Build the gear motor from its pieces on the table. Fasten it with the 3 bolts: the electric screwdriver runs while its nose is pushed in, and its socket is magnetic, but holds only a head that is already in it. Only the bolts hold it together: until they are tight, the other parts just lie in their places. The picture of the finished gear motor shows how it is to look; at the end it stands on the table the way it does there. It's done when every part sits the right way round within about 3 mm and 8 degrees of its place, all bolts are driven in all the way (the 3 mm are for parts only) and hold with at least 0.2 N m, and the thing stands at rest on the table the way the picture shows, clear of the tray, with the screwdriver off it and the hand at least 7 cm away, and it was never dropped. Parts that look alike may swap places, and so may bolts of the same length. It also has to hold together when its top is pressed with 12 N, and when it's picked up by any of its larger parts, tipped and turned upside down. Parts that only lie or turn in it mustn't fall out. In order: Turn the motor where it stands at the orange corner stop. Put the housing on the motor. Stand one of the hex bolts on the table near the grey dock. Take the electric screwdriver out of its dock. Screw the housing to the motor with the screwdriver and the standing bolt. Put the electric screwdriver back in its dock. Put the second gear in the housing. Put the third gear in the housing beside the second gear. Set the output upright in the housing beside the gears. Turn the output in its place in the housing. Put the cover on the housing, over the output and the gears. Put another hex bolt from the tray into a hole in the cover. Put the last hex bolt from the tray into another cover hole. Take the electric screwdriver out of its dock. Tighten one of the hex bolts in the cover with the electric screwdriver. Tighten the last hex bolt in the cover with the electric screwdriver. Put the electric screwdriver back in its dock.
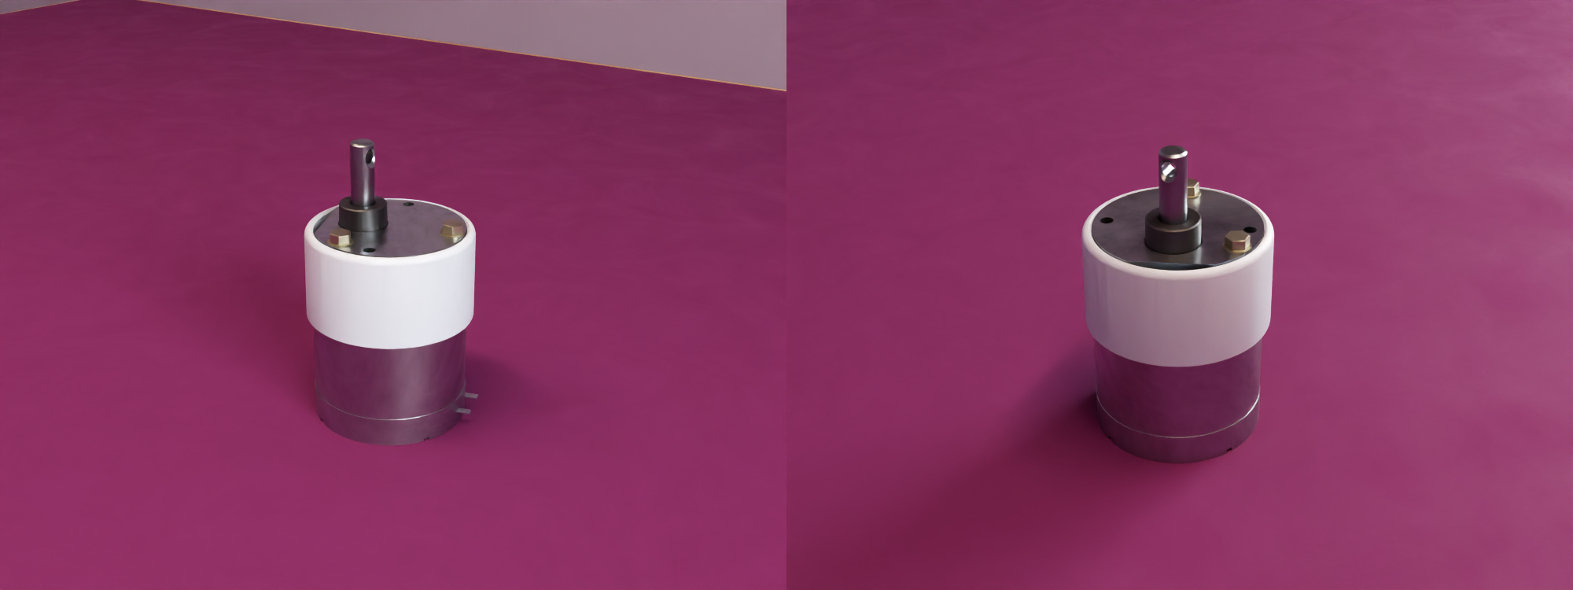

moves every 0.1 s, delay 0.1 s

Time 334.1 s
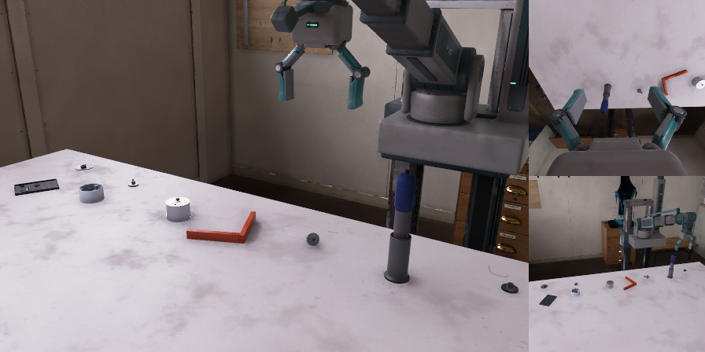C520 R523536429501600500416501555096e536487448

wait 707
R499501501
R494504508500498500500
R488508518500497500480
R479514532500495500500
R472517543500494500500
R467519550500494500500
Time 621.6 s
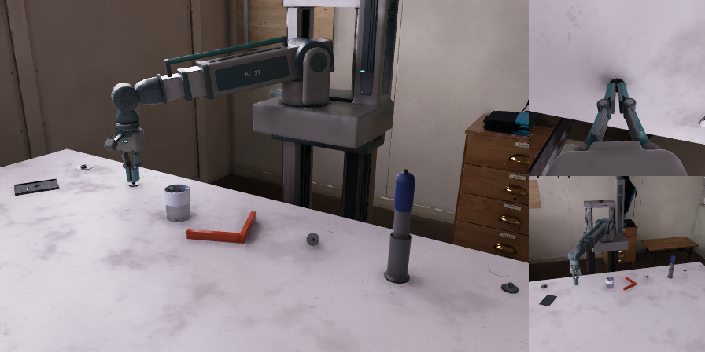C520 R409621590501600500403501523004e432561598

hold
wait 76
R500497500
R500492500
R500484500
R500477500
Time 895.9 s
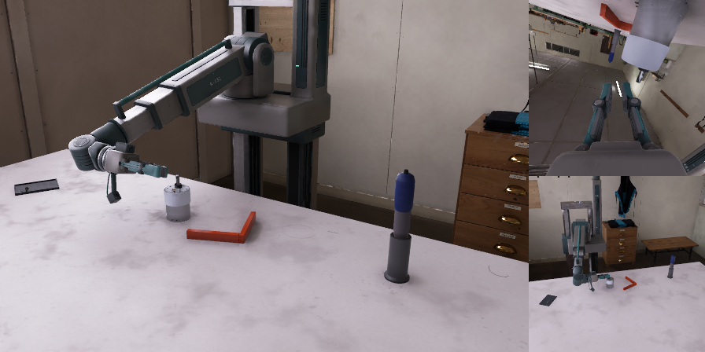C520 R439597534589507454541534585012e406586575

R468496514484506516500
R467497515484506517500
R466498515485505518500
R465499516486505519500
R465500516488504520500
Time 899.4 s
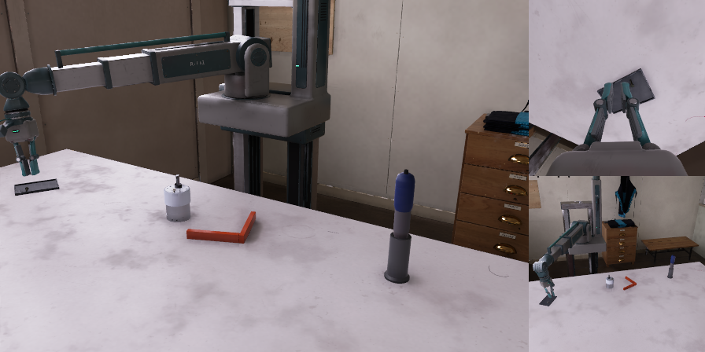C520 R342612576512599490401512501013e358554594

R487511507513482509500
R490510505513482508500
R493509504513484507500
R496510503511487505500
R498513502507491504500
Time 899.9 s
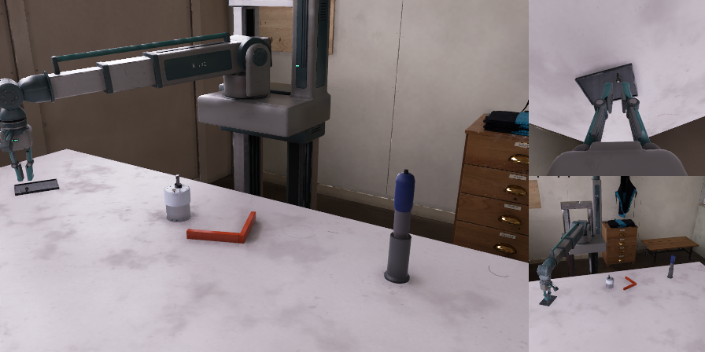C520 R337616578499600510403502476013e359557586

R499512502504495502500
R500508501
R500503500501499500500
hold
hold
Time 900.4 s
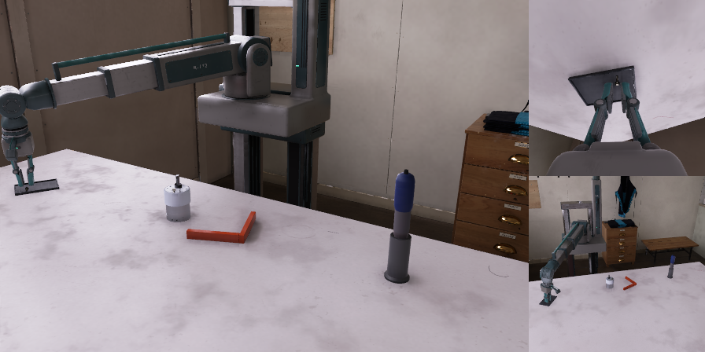C520 R337620579496599515405501470013e361561583

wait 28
R499501501
R498502503500499500500
R498503503
R499504502
R499504501
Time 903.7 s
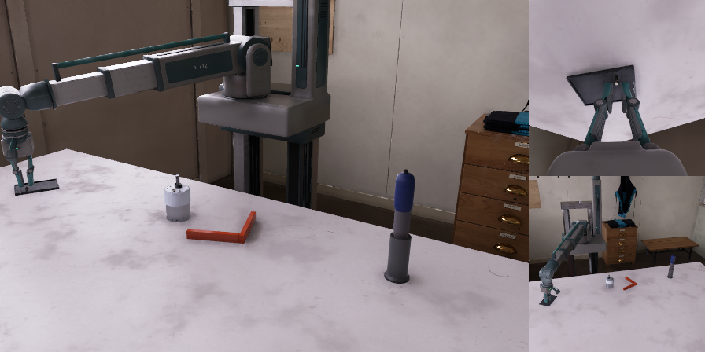C520 R337621579496599515405501469013e360561584

R499506501
R499506501
R500506501
R500505501
hold
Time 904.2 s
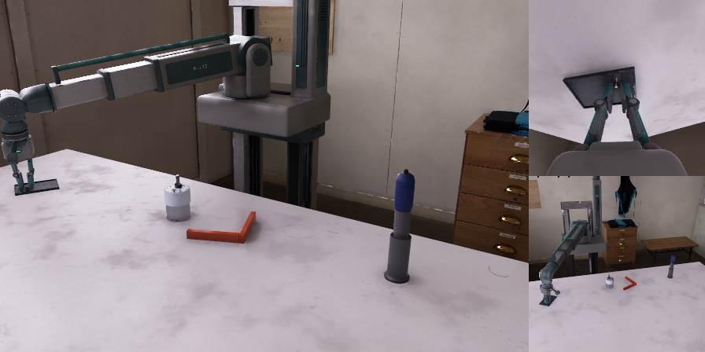C520 R336623580496599515405501469013e360563584

hold
hold
R500500500500500500487
hold
hold
hold
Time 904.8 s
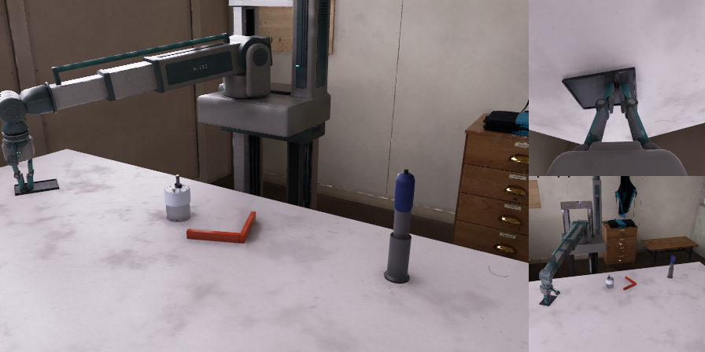C520 R336623580496599515405501469009e360564584

hold
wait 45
R500499500
R500495500499501500500
R500490500498503500500
R502486499496508499500
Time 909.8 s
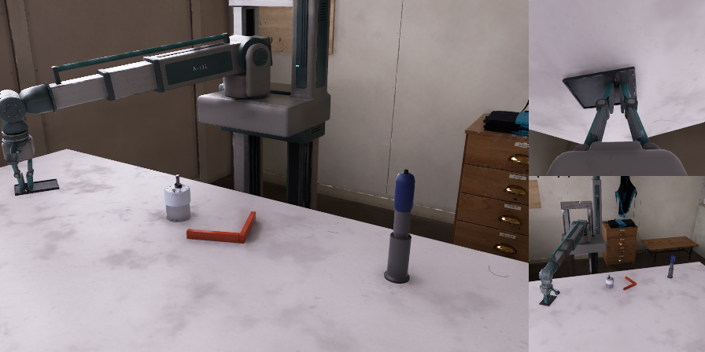C520 R336622580496599514405501470008e360563584

R504486498494513498500
R509486496491517497500
R513487494490519497500
R518487493490520496500
R520487492490520495500
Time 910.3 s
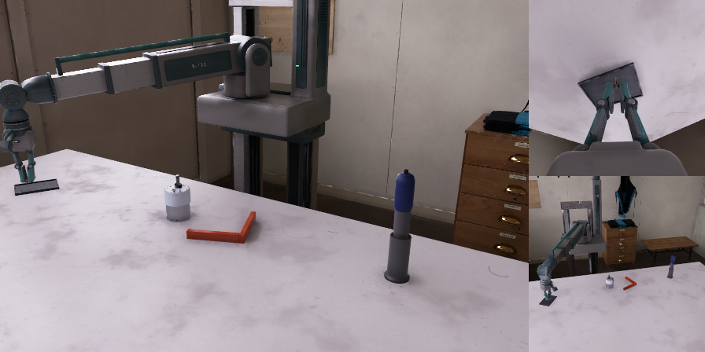C520 R339617578501600504401502490008e360558588

R523487491490520494500
R525487490490520494500
R527488489490519493500
R528488489490519492500
R529488489491519490500
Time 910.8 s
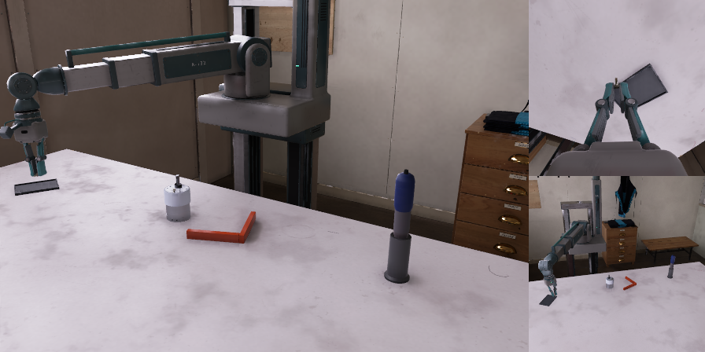C520 R350611574509599488402511519008e366553593

R530489489491519489500
R532490488492519488500
R533490487492518488500
R534490486493518487500
R535491486493517487500
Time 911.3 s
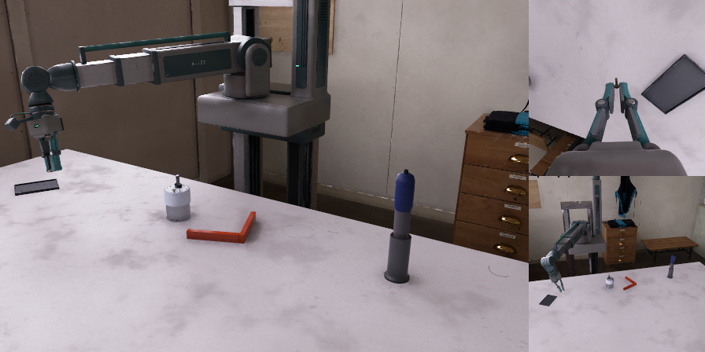C520 R365606569520593471416532544008e375551598

R536491486494517486500
R536491487494516485500
R535491487495516484500
R535492487496515483500
R535493487496515482500
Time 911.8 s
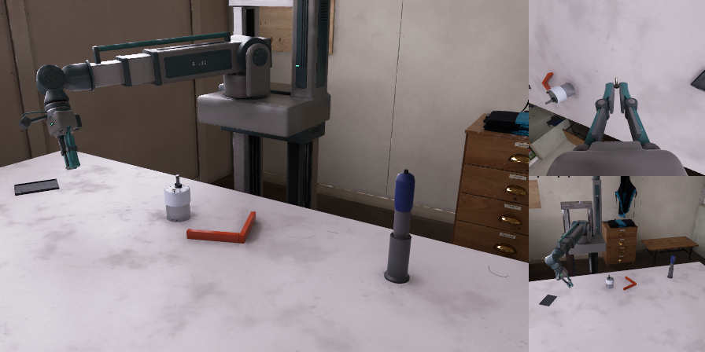C520 R380602563531585458439552559008e384552600

R536493487497514482500
R536493488497514481500
R537493488498513481500
R536494487499512480500
R536494487500511480500
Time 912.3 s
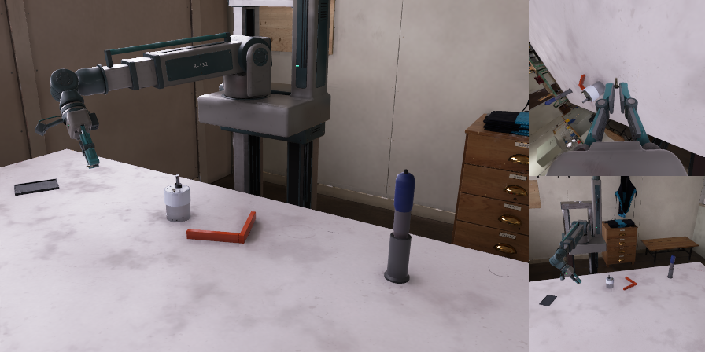C520 R394599558542574448466566567008e390554601

R535495487501511480500
R534495488501510479500
R534495488501509479500
R533495487502509479500
R532496487503508479500
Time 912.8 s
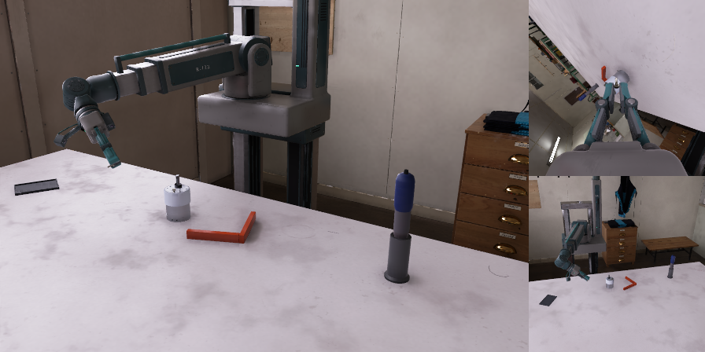C520 R409597553555560442497571571008e398559600

R531497487504508478500
R531498487504507478500
R530498488504506478500
R530498489505505478500
R529499490506505478500
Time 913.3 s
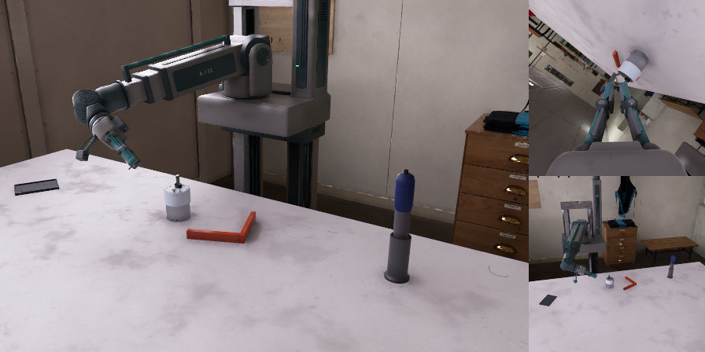C520 R424596547566543439529561574008e406566597

R527499490506504478500
R526500490507504479500
R525501491507503479500
R524502492508503479500
R522503493508503478500
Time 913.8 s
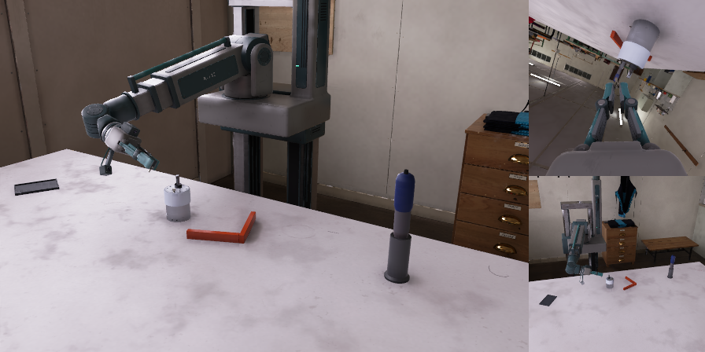C520 R435596543573529438548542577008e410572594

R519504494508503479500
R516506495508503479500
R514508495509503479500
R510509496509503480500
R507510497508503482500
